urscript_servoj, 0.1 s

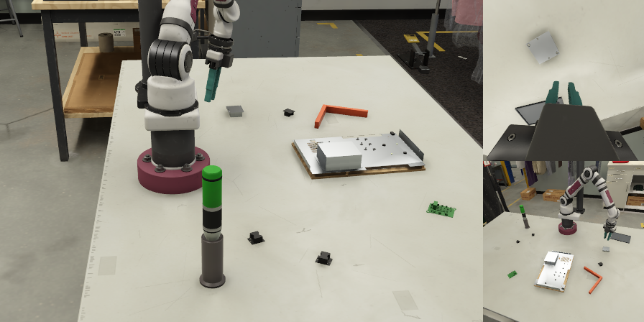R joints -67 38 107 0 50 70, 108 352 819, -19 -4 -98, -44 -89 13, 18. Camera 1 -1324 1496, 11 88 -47, 99 -11 2
servoj([-1.1682, 0.6622, 1.8603, 0.0028, 0.8718, 1.2279])
rq_move(197)

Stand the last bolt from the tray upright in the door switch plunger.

servoj([-1.3180, 0.6778, 1.8304, -0.0582, 0.8027, 1.4586])
